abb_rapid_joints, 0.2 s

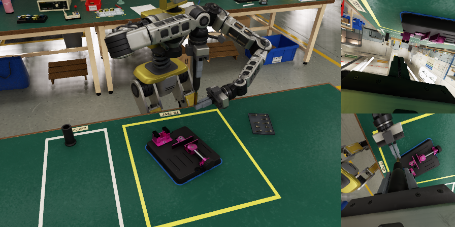R joints 110 40 -85 115 -69 99 9, 358 -127 292, 0 1 -100, 92 -38 0, 34. L joints 64 26 -92 93 -29 34 87, 361 -117 127, -25 -94 -23, 97 -25 0, 4. Torso joints 371. Base. Camera 1107 -809 841, -64 48 -60, 60 80 0
T_ROB_R: MoveAbsJ [109.7,40.4,-85.0,115.0,-68.7,99.1,9.3], vmax, fine, tool0;
T_ROB_R: g_MoveTo 34.3;
T_ROB_L: MoveAbsJ [64.2,26.2,-92.5,92.7,-29.5,34.3,87.3], vmax, fine, tool0;
T_ROB_L: g_MoveTo 3.6;
Set_torso [370.6];
Set_base [0.0,0.0,0.0];

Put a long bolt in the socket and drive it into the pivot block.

T_ROB_R: MoveAbsJ [109.7,40.3,-85.1,114.8,-68.5,99.3,9.3], vmax, fine, tool0;
T_ROB_R: g_MoveTo 24.3;
T_ROB_L: g_MoveTo 17.6;
